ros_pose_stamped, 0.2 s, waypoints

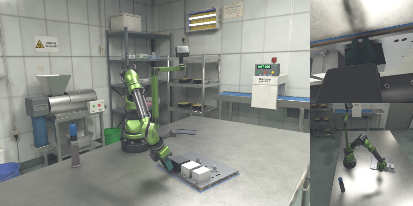R 355 -141 798, 11 47 -88, -97 25 1, 6. Camera 948 -901 1259, -65 74 -18, 75 66 -2
pose: {position: {x: 0.3546, y: -0.1405, z: 0.7980}, orientation: {x: -0.593, y: 0.766, z: 0.156, w: 0.192}}
gripper: {position: 0.0061}

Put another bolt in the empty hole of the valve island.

pose: {position: {x: 0.3547, y: -0.1390, z: 0.7981}, orientation: {x: -0.593, y: 0.766, z: 0.156, w: 0.192}}
gripper: {position: 0.0001}
